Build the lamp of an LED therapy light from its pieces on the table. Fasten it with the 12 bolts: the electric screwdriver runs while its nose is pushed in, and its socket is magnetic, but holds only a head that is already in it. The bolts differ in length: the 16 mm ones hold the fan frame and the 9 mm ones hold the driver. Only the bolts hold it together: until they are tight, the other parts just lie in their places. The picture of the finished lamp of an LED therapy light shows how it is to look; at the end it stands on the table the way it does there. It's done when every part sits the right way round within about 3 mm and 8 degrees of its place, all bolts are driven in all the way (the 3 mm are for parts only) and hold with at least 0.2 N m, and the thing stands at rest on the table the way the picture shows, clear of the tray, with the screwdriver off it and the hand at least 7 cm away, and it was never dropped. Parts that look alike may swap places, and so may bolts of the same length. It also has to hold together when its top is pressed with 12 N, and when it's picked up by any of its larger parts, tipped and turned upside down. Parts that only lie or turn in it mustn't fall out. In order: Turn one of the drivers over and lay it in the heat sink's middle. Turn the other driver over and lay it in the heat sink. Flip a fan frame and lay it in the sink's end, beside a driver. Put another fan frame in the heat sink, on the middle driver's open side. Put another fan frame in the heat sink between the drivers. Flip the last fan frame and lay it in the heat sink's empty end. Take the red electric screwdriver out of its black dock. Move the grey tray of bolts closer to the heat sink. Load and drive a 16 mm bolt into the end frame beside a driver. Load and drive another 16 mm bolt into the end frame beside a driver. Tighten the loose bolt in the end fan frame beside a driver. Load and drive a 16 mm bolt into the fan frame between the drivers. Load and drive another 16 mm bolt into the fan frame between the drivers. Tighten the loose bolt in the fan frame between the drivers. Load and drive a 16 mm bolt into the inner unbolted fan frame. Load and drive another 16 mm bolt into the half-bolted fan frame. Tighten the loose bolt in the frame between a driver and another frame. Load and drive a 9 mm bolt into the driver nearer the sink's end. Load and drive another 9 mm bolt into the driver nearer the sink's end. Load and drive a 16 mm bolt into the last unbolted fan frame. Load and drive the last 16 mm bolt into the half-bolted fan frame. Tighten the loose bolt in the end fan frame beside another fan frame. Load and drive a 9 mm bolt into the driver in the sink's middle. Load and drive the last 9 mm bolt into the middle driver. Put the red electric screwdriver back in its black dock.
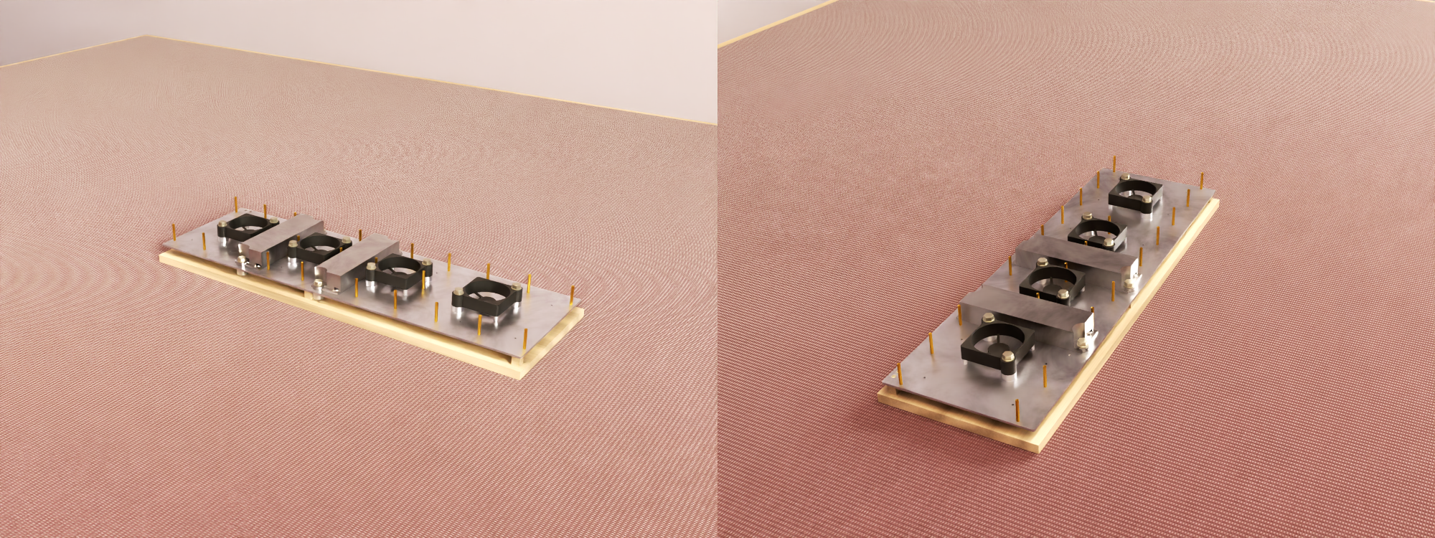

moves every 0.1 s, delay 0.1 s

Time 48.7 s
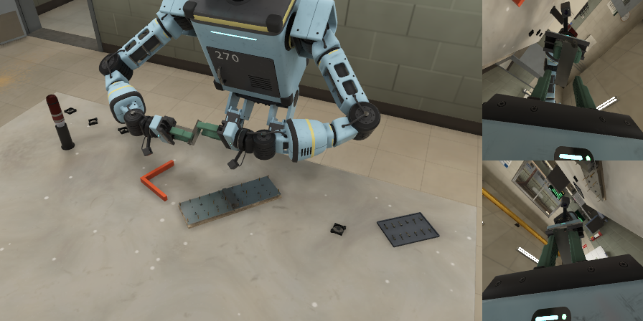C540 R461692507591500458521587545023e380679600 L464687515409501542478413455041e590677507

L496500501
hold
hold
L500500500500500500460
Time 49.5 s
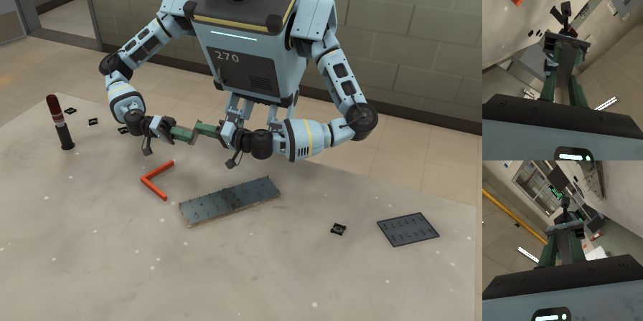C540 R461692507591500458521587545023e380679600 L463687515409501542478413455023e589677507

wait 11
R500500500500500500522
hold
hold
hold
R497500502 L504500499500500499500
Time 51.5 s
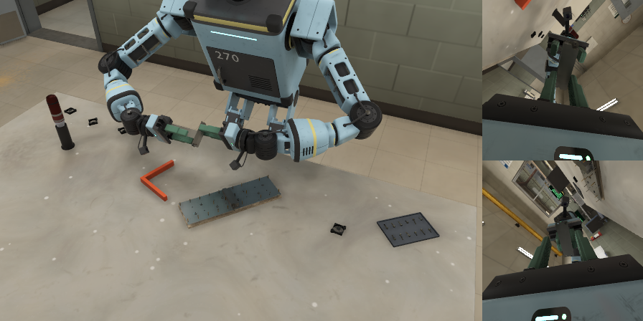C540 R455692510591501458520587545045e376677604 L468689512409509541472414457023e594669505

R471508521502499519500 L522519484494498472500
R468510525503498526500 L522520483493498471500
R464511528504497530500 L523520482492498470500
R462512530504496531500 L525520483492497470500
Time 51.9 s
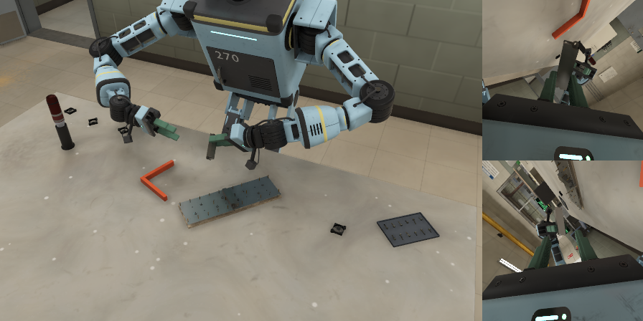C540 R442696519587530460492587548045e367659613 L478698505421549536440429463023e594646498

R462512531505495531500 L526519483492496470500
R461511532505494531500 L526518482492495469500e479456491
R461510531506493531500e494470515 L526518480491495469500
R460511530507492530500 L527518480490495470500
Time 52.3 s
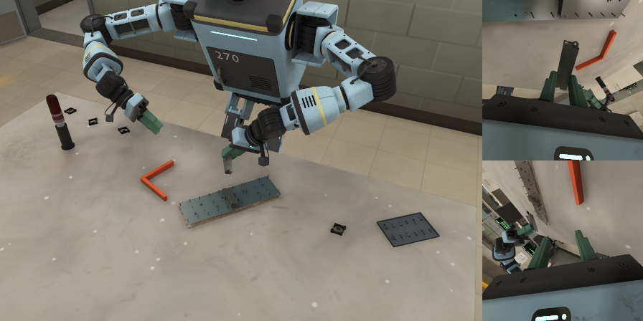C540 R425701533566569469451570552045e363644621 L490706497449583524416458465023e587628495

R460510530508492530500 L527517481490494471500e473480495
R461511532509491530500e499487508 L527517483490494472500e474492494
R461508531509490529500 L523514484490495475500e476499494
R462510531510491526500e499497505 L519515489492496480500
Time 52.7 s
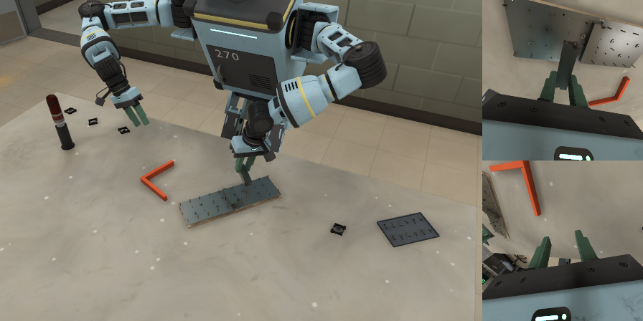C540 R408705546532593485421536550045e362639626 L502713489486599506408489462023e576623493

R466503525508492522500 L508508494495498489500e486501497
R474502519507494517500e501494500 L502507498
R482504514507495512500 L502509501500500498500
R489500507504497508500 L499502499
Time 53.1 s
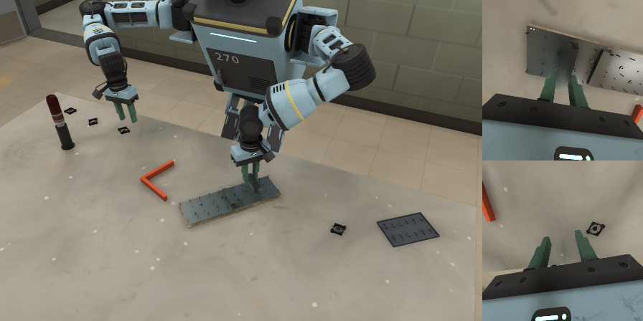C540 R394706556504600497410505544045e362636627 L506717486500600500409500459023e571623492

R496503505
R499499501 L499501500
hold
hold
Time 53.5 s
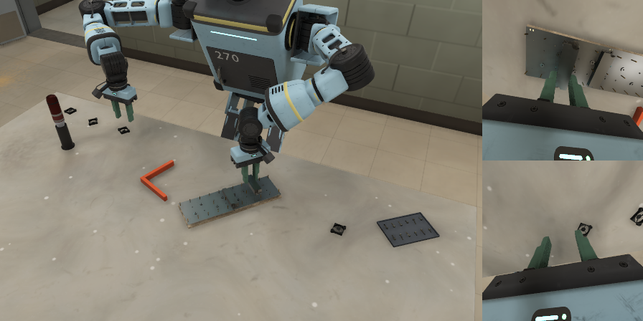C540 R392707558499600500409500542045e362636627 L505718486501600500409500459023e571623492

hold
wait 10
L499500500
L498502500
L497504500
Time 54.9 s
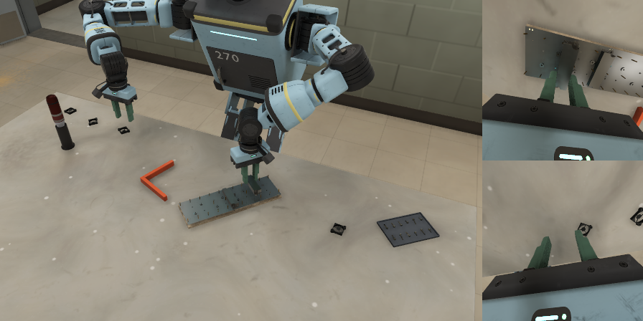C540 R392707558500600500409500542045e362636627 L505719486501600500409500459023e570624492

L497505499
L498505499
L499505500
L500505501e501507499
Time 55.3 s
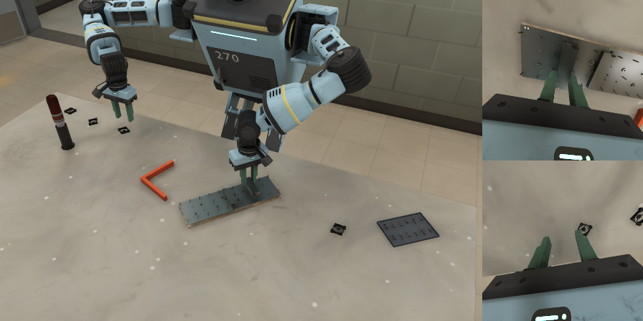C540 R392707558500600500409500542045e362636627 L504721486501600500409500459023e569625491

L500505500
L501505500e503510500
L500503500e504510500
L500505500
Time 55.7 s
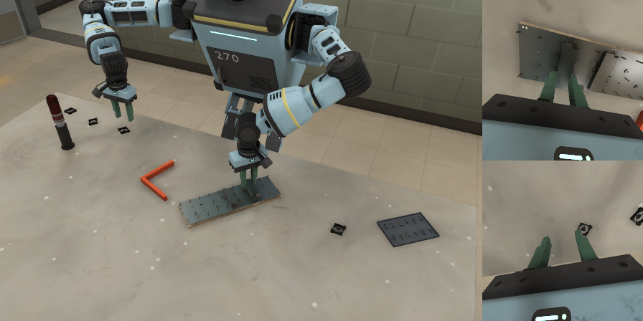C540 R392706557499600500409500542045e362636627 L504723486500600499409500459023e570629491

L501507501
L499503499
L500505500
hold
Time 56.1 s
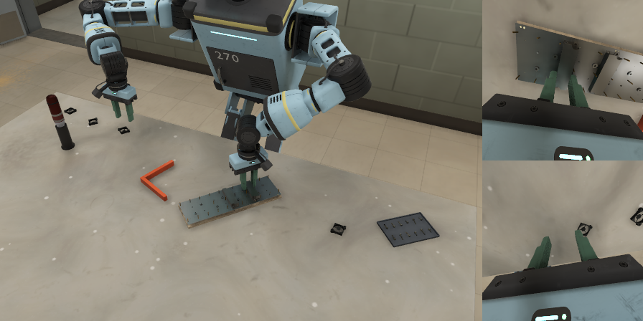C540 R392707558500600500409500542045e362637627 L504725486501600500409500459023e570631491

L500501501
hold
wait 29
L500501500500500500514
L500501500500500500507
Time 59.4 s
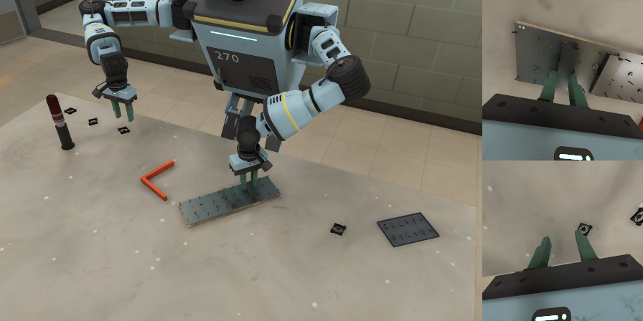C540 R392707558500600500409500542045e362637627 L504726486501600500409500459031e570631491

R499500501500499500509 L500499500
R495501504500496500500 L500492500
R488502508500493500500 L500485500
R478504515500488500500 L504480500500503500500
